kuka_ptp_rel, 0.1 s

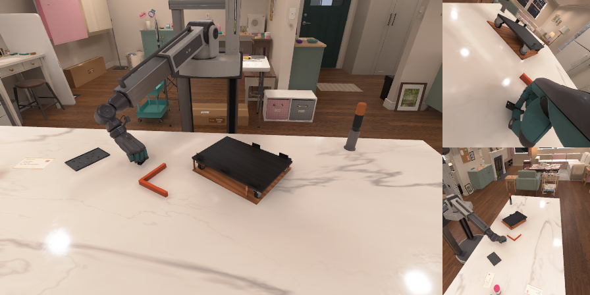R joints 24 73 255 38 -78 -103, 718 -173 3, 1 0 -100, 36 93 0, 0, tips 18 40 103, 20 52 102, 6 32 77, -8 29 69, -16 30 61. Torso joints 685. Base. Camera 1510 235 573, -85 -7 -52, -8 100 -1

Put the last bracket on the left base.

PTP_REL {A1 0.02, A2 0.56, A3 -2.2, A4 -0.07, A5 -0.45, A6 0.33}
GRIP(0.2)
SET_middle({middle_x 0.1, middle_y 0.1, middle_z -1.3})
